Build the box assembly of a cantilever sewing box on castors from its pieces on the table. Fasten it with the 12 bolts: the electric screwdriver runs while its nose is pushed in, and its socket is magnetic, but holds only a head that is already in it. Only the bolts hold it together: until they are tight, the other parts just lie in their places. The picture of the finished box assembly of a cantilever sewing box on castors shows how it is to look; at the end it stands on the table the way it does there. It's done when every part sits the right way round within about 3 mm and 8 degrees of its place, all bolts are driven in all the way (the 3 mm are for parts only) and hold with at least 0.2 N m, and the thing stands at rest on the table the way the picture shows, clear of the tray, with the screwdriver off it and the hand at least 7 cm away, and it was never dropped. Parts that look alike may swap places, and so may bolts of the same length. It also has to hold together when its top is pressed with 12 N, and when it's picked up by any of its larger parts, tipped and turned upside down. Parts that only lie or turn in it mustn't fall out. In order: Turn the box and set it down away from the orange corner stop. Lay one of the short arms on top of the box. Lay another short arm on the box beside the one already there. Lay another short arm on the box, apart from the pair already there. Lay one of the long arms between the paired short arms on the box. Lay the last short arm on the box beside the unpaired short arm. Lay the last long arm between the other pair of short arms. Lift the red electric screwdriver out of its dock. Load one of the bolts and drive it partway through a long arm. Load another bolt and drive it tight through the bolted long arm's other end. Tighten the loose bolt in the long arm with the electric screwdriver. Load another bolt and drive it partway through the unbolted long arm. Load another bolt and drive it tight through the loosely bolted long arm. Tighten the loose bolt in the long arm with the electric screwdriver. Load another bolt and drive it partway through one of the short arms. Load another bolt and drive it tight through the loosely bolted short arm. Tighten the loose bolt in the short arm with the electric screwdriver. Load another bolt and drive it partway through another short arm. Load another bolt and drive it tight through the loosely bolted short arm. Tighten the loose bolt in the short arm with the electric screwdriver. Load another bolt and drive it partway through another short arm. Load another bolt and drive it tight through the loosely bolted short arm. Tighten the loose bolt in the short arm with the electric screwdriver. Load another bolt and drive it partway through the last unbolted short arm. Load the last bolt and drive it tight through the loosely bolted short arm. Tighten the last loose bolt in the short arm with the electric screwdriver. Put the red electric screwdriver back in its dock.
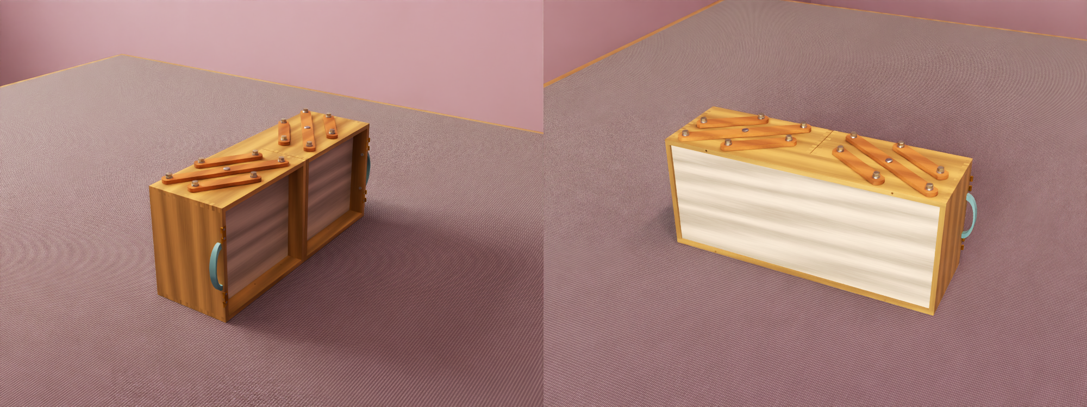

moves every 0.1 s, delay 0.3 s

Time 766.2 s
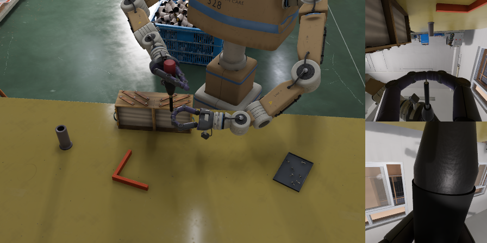C544 R496664454530499405595498530000t500524642i500531658e456665575 L491711472401500514486500401000t500507629i500496629e604679490

Rt507535465i493438478
Rt507535463i493438478
Rt507535465i493438478
Rt507536463i493438478
Rt507535465i493438478
Rt507535463i493438478
Rt507535465i493438478
Rt507536463i493438478
Rt507535465i493438478
Rt507536463i493438478
Rt507535464i493438478
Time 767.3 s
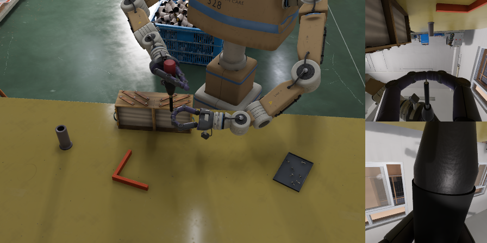C544 R496664454530499405595498530000t500524643i500531658e456665575 L491711472401500514486500401000t500507629i500496629e604679490

Rt507536463i493438478
Rt507535464i493438478
Rt507535464i493438478
Rt507535464i493438478
Rt507536463i493438478
Rt507535464i493438478
Rt507535464i493438478
Rt507536462i493438478
Rt507536462i493438478
Rt507535464i493438478
Rt507535464i493438478
Rt507536463i493438478
Rt507536462i493438478
Rt507536463i493438478
Rt507535464i493438478
Rt507535464i493438478
Rt507536462i493438478
Rt507535464i493438478
Rt507535464i493438478
Rt507536463i493438478
Rt507535464i493438478
Rt507535464i493438478
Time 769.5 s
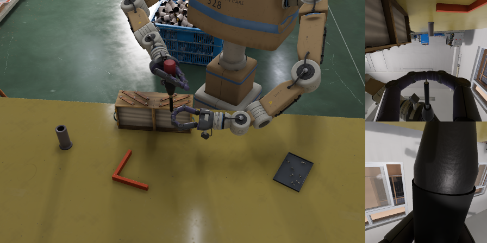C544 R496664454530499405595498530000t500524642i500531658e456665575 L491711472401500514486500401000t500507629i500496629e604679490

Rt507536462i493438478
Rt507535464i493438478
Rt507536462i493438478
Rt507535464i493438478
Rt507535464i493438478
Rt507536462i493438478 Li500500499
Rt507536462i493438478 Lt500502501i500497501
Rt507535464i493438478 Lt500505501i500494501
Rt507535464i493438478 Li500493501
Rt507536462i493438478
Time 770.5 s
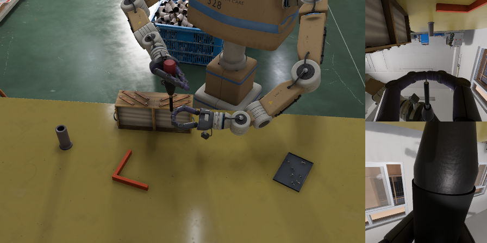C544 R496664454530499405595498530000t500524642i500531658e456665575 L491711472401500514486500401000t500507629i500496629e604679490

Rt507536462i493438478
Rt507535464i493438478
Rt507535464i493438478 Lt500502500i500498500
Rt507536462i493438478 L502498501
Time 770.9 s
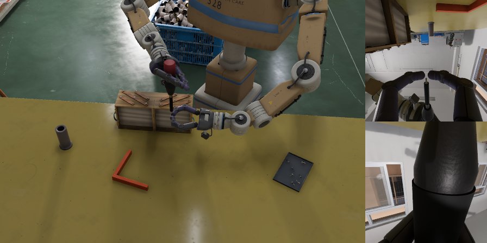C544 R496664454530499405595498530000t500524642i500531658e456665575 L491711472401500514486500401005t500512630i500489630e604679490

Rt507536462i493438478 L503498501t500502500i500498500
R500498502t507535464i493438478 L506498501
R499499504t507535464i493438478 L510498502t500501500
R496500509500500501500t507536462i493438478 L510496507500499497500e511492491
R492501514t507536462i493438478e487500509 L506493514499498495500
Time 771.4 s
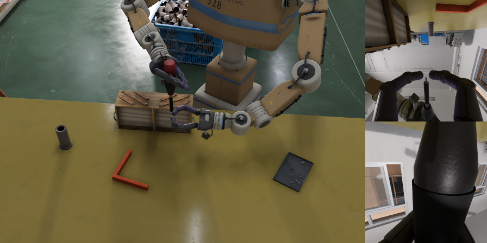C544 R496664454530499405595498530000t500524642i500531658e456665575 L492711472401500514486500401010t500514630i500487630e605679490

R486503522t507535464i493438478 L501490524499496491500
R483504529501499500500t507535464i493438478 L496487533500495488500
R482506533t507536463i493438478 L493486540500494485500
R481507534501499501500t507536462i493438478 L491485544499493484500
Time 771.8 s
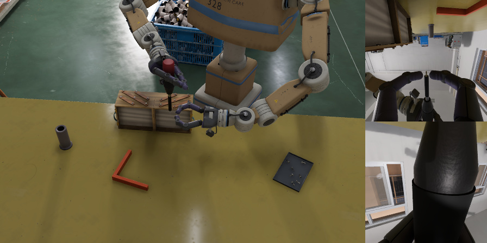C544 R494666456530499405595499530000t500524642i500531658e453666577 L495710474401504512488501401011t500514630i500486630e610676487

R481507534t507536462i493438478 L490484545499493483500
R480507533500499501500t507535464i493438478 L488484544499493483500
R480507533t507535464i493438478 L489485540499493484500e463472497
R481507532501499501500t508536463i493438478 L491487536499494486500
